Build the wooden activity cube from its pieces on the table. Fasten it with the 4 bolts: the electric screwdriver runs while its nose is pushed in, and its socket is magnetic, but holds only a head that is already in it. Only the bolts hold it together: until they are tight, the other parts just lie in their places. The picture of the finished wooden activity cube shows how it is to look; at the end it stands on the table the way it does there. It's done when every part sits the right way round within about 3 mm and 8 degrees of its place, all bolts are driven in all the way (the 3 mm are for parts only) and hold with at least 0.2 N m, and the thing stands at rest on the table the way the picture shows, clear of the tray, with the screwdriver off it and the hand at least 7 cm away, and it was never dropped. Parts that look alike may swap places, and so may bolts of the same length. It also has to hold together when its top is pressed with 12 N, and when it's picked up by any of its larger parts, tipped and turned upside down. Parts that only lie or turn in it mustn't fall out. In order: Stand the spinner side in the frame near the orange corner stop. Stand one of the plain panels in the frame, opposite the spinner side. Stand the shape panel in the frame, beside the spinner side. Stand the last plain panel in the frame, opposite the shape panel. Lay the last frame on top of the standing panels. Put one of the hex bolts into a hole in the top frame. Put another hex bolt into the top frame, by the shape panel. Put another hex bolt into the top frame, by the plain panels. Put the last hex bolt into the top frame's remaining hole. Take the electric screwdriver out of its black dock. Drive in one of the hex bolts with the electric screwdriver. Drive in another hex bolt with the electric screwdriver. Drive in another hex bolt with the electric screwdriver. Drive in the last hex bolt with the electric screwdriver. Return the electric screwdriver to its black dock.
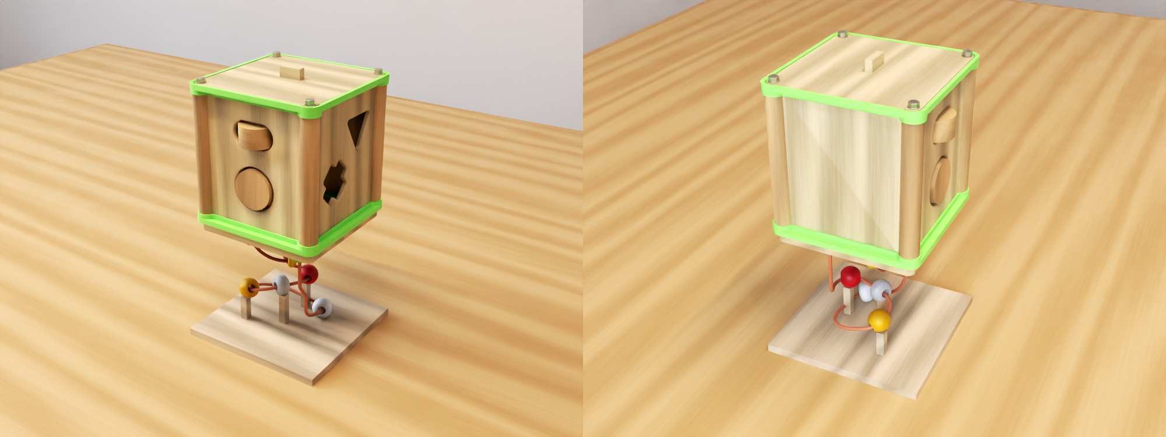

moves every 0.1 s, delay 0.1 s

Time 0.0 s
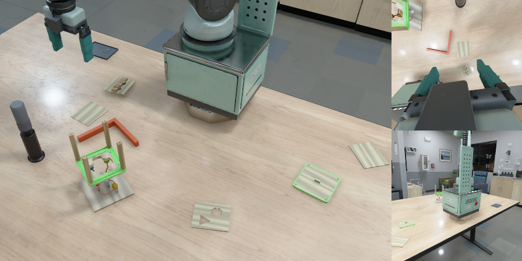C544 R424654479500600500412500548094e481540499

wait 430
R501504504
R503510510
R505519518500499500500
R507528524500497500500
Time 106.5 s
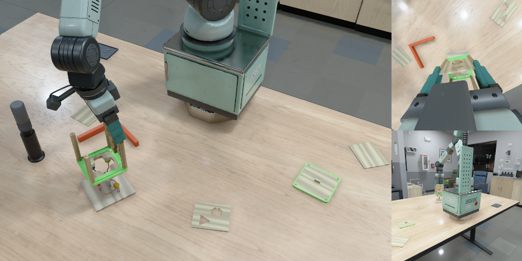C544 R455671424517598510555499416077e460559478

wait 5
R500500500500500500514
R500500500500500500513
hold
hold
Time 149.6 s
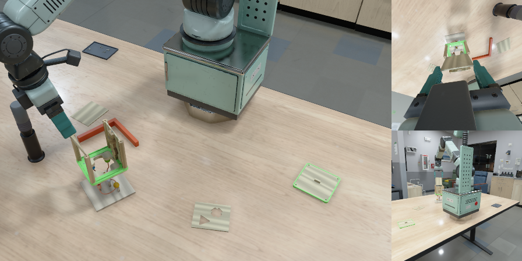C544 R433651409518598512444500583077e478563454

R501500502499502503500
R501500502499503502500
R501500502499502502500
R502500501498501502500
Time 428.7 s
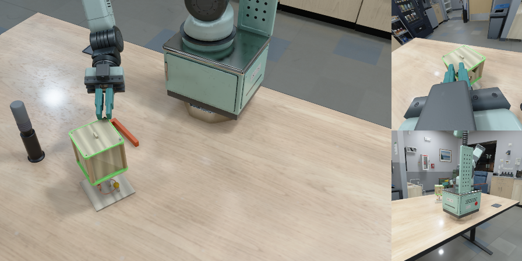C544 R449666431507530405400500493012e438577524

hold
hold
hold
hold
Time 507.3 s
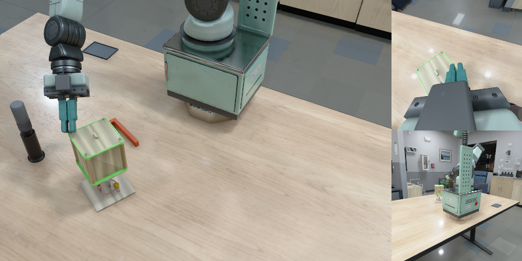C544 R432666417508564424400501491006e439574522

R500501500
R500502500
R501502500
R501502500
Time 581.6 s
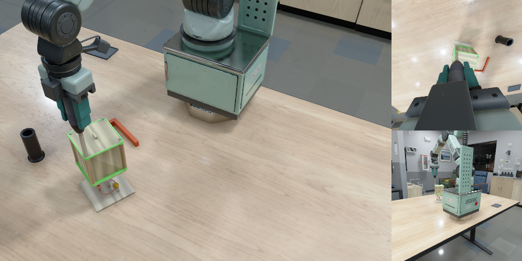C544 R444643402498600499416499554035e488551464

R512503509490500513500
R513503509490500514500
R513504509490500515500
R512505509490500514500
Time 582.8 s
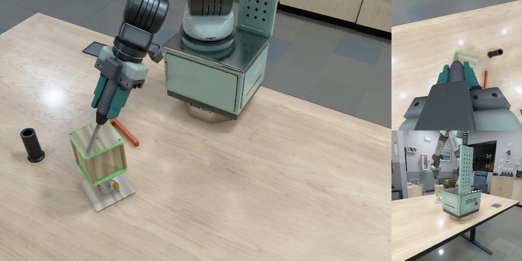C544 R456645411459586470420481557035e512539479

hold
hold
hold
hold
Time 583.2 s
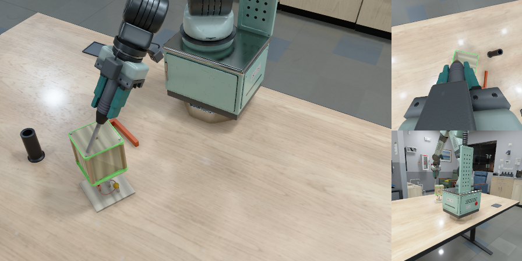C544 R456645411459586470420481557035e512539480

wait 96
R502496501501500499500
R504491502503501496500
R505490502506501492500
R506491502509500489500
R506491502510499486500
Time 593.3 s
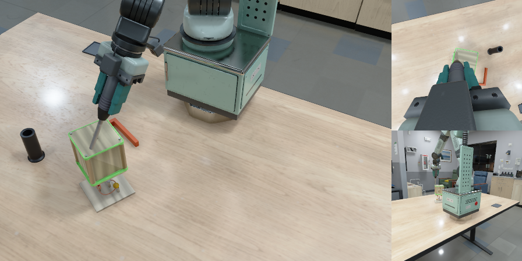C544 R457642412463590475420483557035e510538482

R505492502511499485500
R505494502511500485500
R505496502511500486500
R503497502509500487500
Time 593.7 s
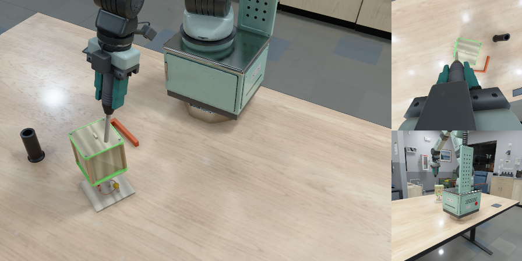C544 R459639413484598489417493555035e504539480

R502499502507500490500
R503502502504500494500
R504504501502500497500
R503504501
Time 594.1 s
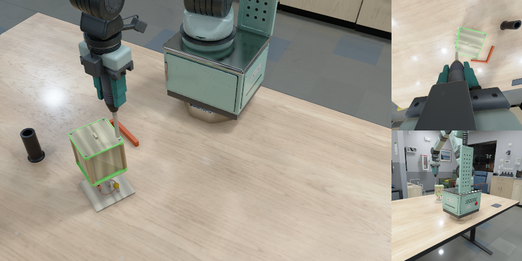C544 R461639414499600499416500554035e500542475

R501501501
hold
hold
hold
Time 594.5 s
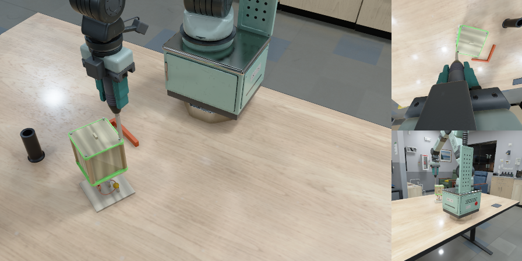C544 R462640414500600500416500554035e500542475

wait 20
R499501501
R498504501
R499506501
R500506501
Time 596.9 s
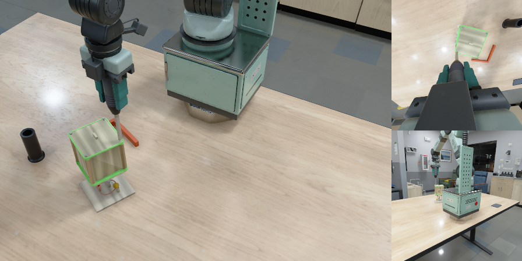C544 R461641414500600500416500554035e500542474

R500506501
R500507501
R500507500
R501508500
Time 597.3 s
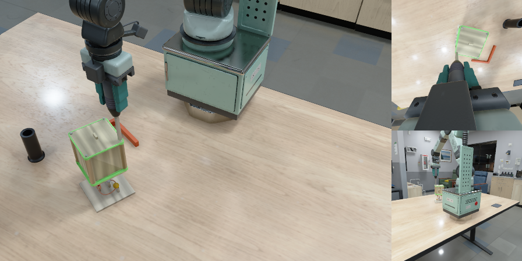C544 R461642414500600500416500554035e499542474

R501509501
R501510500
hold
hold
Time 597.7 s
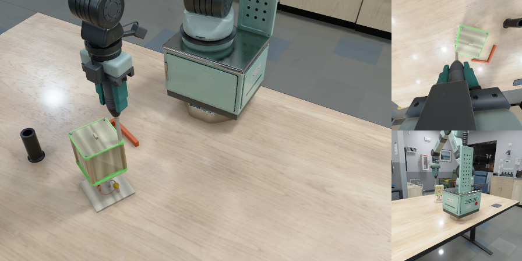C544 R461643414500600501416500554034e499543473

R501508501
R501509501
hold
hold
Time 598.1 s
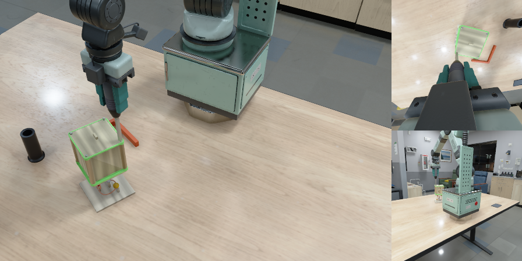C544 R461643414500600500416500554034e499543473

R500509500
hold
hold
hold
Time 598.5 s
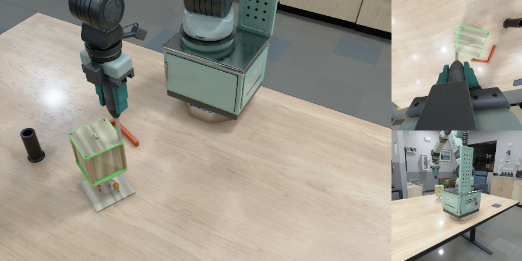C544 R461643414500600500416500554034e499543473

hold
R501509501
R500510502
hold
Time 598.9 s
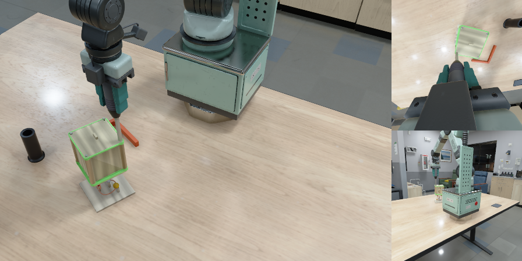C544 R461643415500600500416500554034e499543473

R500510502
hold
hold
R500511501
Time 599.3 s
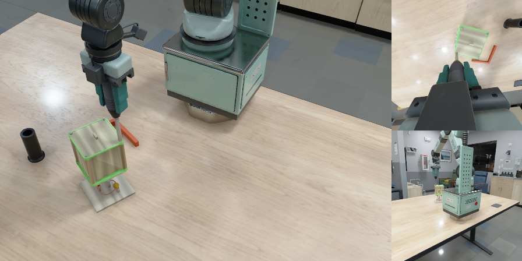C544 R461644415501600500416501554034e499543473

hold
hold
hold
hold
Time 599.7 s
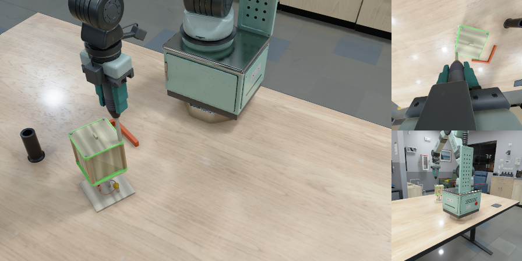C544 R461644415501600500416501554034e499543473

hold
hold
hold
R500511502
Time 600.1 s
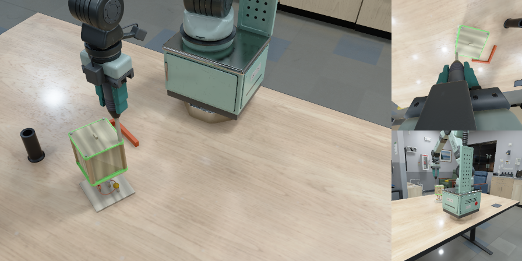C544 R461644415501600500416501554034e499543473

hold
hold
hold
hold
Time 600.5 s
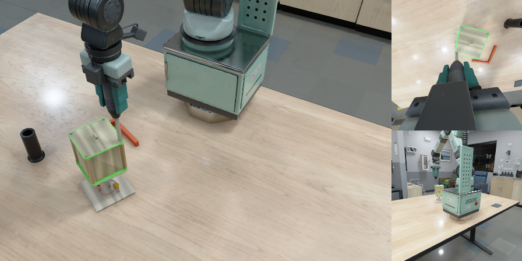C544 R461644415501600499416501554034e499543473

hold
hold
hold
hold
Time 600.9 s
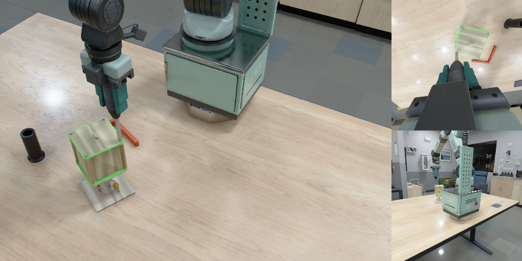C544 R461644415501600499416501554034e499543473

hold
hold
Re492502499
hold
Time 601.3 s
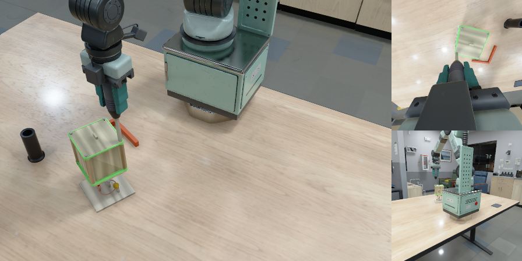C544 R461644415501600499416501554034e499543473

hold
hold
hold
hold
hold
